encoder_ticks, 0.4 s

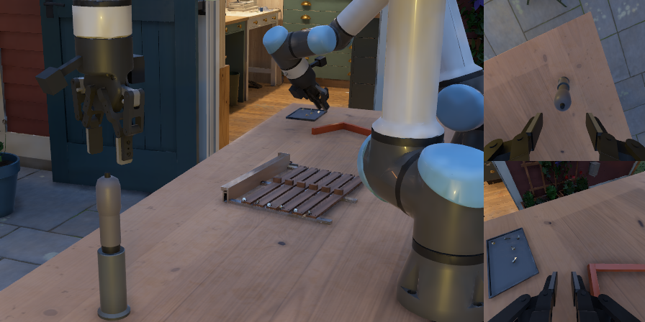R joints -14 22 113 121 131 -69, 529 -560 75, -34 -58 -74, -87 50 0, 20. L joints -42 1 103 104 90 25, 511 643 256, 0 0 -100, 92 -39 -1, 63. Camera 13 1418 513, 35 -89 -29, -93 -37 1
1889,2303,3334,3424,3536,1267,20,1572,2057,3217,3227,3070,2334,63

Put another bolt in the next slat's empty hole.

1841,2413,3215,3376,3640,1286,20,1572,2058,3217,3226,3070,2334,63
